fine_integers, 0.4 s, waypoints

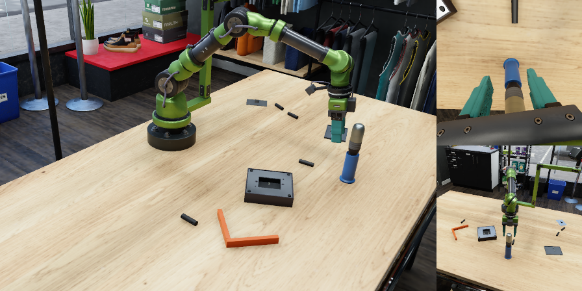R 528 158 147, 14 4 -99, -26 96 0, 56. Camera 931 -1024 732, -51 72 -48, 80 60 5
52764,15797,14703,-3964,29690,285,5592

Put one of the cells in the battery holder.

49315,15920,13539,986,29737,-114,7192
